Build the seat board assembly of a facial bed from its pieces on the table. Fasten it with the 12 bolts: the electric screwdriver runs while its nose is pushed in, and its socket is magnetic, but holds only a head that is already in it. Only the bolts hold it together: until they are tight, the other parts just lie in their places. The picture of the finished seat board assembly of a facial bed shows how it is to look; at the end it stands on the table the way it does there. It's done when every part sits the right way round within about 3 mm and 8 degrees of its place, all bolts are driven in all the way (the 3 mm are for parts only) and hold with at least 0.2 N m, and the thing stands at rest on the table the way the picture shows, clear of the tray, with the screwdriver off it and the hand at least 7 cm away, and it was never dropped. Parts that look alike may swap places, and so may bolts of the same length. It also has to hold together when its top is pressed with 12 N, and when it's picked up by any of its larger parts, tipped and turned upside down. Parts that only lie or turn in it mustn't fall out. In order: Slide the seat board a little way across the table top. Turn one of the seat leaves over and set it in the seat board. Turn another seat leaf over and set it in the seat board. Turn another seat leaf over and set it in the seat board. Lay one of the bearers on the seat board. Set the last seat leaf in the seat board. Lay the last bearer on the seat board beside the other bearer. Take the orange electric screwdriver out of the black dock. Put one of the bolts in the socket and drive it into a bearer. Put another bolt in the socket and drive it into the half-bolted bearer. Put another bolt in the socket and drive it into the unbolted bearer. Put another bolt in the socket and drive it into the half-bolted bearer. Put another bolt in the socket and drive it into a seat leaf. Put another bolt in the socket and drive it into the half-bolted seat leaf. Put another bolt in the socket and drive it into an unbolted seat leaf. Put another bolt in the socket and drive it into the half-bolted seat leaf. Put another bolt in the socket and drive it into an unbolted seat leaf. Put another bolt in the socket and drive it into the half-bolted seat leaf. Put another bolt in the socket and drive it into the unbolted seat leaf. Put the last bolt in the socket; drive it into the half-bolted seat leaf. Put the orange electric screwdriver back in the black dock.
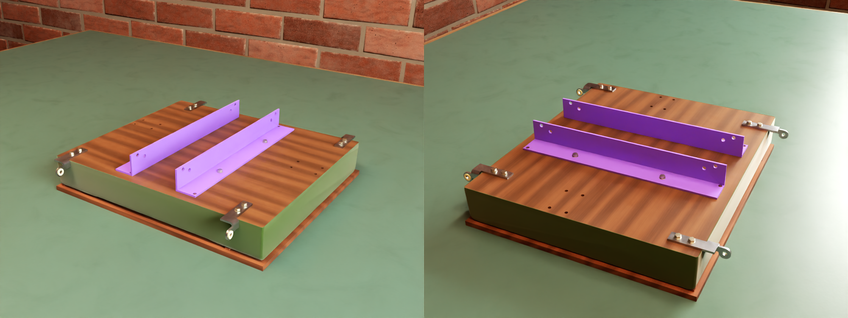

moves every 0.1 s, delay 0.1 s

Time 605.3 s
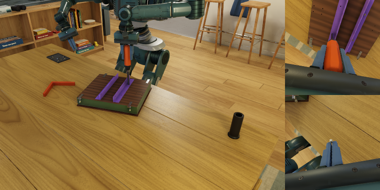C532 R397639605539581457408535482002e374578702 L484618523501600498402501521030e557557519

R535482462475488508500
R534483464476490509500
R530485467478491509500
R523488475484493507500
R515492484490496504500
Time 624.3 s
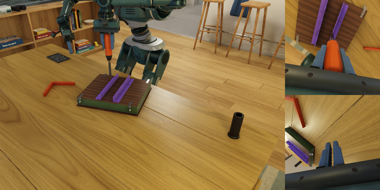C532 R388644608525581447484558580006e377575707 L463603515500600499401500515030e538546516

R477510520514531484500 L525507461500503500500
R477510519513531485500 L521510468500503500500
R477510519513532486500 L516513477500502499500
R477510519513533487500 L509512487
R477510518512532487503 L503509496
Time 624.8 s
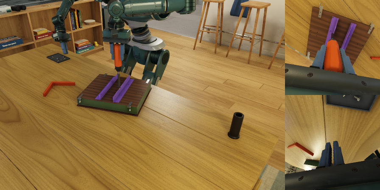C532 R376649618521587455548531582006e378572710 L475608497500600499402500520030e547551517

R477510517511532488500 L500505500
R479509517511531489500 L500501500
R484507514509525491500
R489504510506517494500
R494502505503509497500
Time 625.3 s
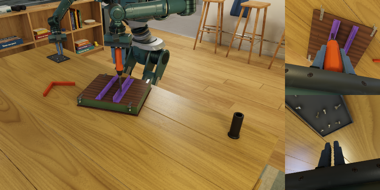C532 R366654626517591462589502545008e379571711 L476611495500600499402501520030e547552517

hold
R500500500
hold
hold
hold
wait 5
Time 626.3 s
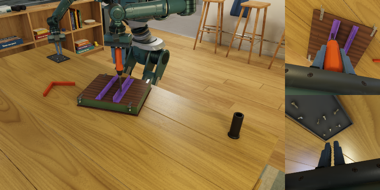C532 R364654628516592463593499538008e379571711 L476611495500600499402501520030e547552517

hold
hold
hold
hold
hold
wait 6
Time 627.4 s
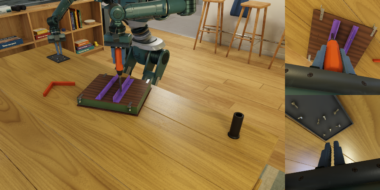C532 R364654628516592463593499538008e379571711 L476611495500600499402501520030e547552517

hold
hold
hold
hold
hold
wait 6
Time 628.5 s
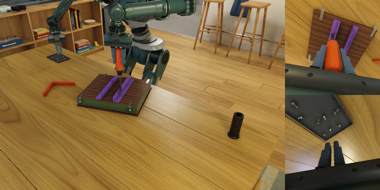C532 R364654628516592463593499538008e379571711 L476611495500600499402501520030e547552517

L500500501
L500502501
L501504502
L501506503e501499500
L500506502
L499505501
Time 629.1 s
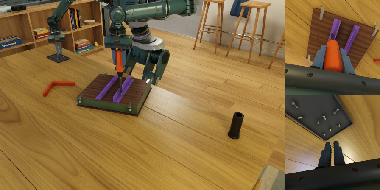C532 R364654628516592463593499538008e379571711 L476614496500600499402501520030e548553517

L500503501
L500501500
hold
hold
hold
